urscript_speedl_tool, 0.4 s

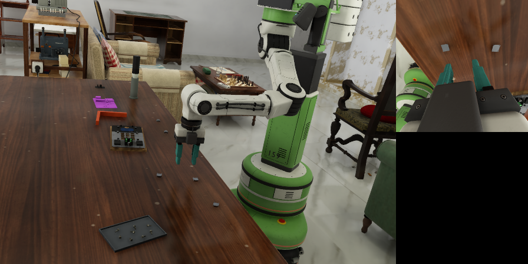R 34 569 1196, 0 100 0, -98 0 -21, 44. Base. Camera 629, 5 36 93, 99 -13 0

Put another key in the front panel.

speedl(in_tool([0.103, -0.069, 0.023, 0.00, 0.00, 0.00]), a=5)
rq_move(136)
set_base([0.000, 0.000, 0.000])
